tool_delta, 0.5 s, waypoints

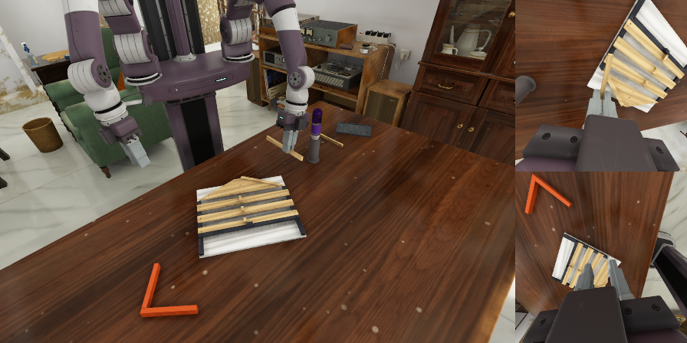R -332 411 578, 17 99 -3, -75 15 65, 30. L 72 511 748, -17 97 -18, -82 -24 -52, 5. Base. Camera 1423, -3 63 78, 100 5 0

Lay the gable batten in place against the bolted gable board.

R382467540526474440500 L467606519451491501495 B500500500
